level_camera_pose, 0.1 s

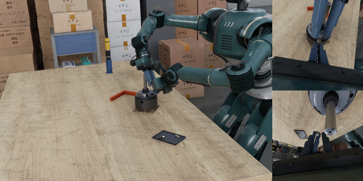R 48 508 1570, 24 87 -43, 55 25 80, 24. L 63 538 1541, -38 62 69, 88 0 48, 4. Base. Camera 660, -2 32 95, 100 6 0
R512627643524587457555525580024 L516634635462562569588500548004 B500500500

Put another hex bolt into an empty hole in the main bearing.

R512627642524587457555525580015 L516634635462562569588500548000
